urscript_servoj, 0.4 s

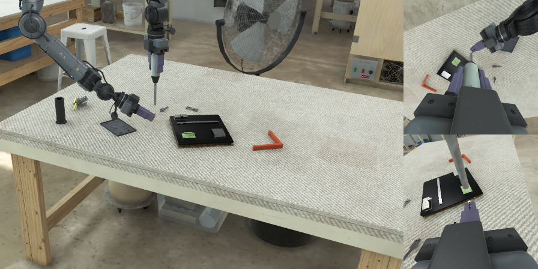R joints 12 19 -62 62 5 9 25, 449 -12 870, 62 64 -46, 72 -70 0, 2. L joints 84 5 -112 81 -67 -3 76, 461 0 1081, 0 0 -100, -100 0 0, 35. Torso joints 683. Base. Camera 1841 -1016 1663, -65 61 -45, 66 75 6
servoj([0.2074, 0.3329, -1.0900, 1.0744, 0.0868, 0.1508, 0.4419]) # right
rq_move(251) # right
servoj([1.4666, 0.0902, -1.9516, 1.4141, -1.1751, -0.0462, 1.3327]) # left
rq_move(160) # left
set_torso([0.683])
set_base([0.000, 0.000, 0.0000])

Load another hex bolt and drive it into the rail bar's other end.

servoj([0.3722, 0.4495, -1.2016, 1.1347, -0.1443, 0.2504, 0.4603]) # right
rq_move(254) # right
servoj([1.4833, 0.0882, -1.9689, 1.4255, -1.1631, -0.0326, 1.3465]) # left
rq_move(254) # left
set_torso([0.681])
